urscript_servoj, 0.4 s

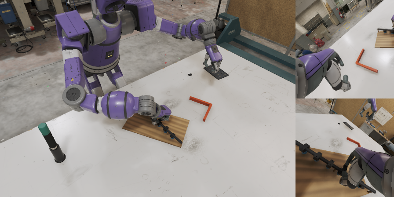R joints 93 28 -71 83 91 -65 -47, 520 -8 807, -1 -1 -100, -4 100 -1, 9, tips 17 30 106, 18 64 107, 7 45 63, -10 43 56. L joints 42 62 9 116 65 -83 10, 481 370 932, 0 0 -100, -99 17 0, 20, tips 16 -23 106, 17 -71 107, 6 -44 74, -10 -41 66. Torso joints 367. Base. Camera 1003 -459 1596, -57 44 -69, 61 80 1
servoj([1.6254, 0.4932, -1.2325, 1.4570, 1.5968, -1.1415, -0.8167]) # right
rq_move(230) # right
set_thumb([0.017, 0.030, 0.106]) # right
set_index([0.018, 0.064, 0.107]) # right
set_middle([0.007, 0.045, 0.063]) # right
set_ring([-0.010, 0.043, 0.056]) # right
servoj([0.7285, 1.0873, 0.1536, 2.0206, 1.1319, -1.4447, 0.1791]) # left
rq_move(202) # left
set_thumb([0.016, -0.023, 0.106]) # left
set_index([0.017, -0.071, 0.107]) # left
set_middle([0.006, -0.044, 0.074]) # left
set_ring([-0.010, -0.041, 0.066]) # left
set_torso([0.367])
set_base([0.000, 0.000, 0.0000])

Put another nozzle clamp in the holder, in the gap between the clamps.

servoj([1.6083, 0.4855, -1.2342, 1.4324, 1.5956, -1.1341, -0.8501]) # right
rq_move(255) # right
set_thumb([0.017, 0.036, 0.104]) # right
set_index([0.019, 0.057, 0.104]) # right
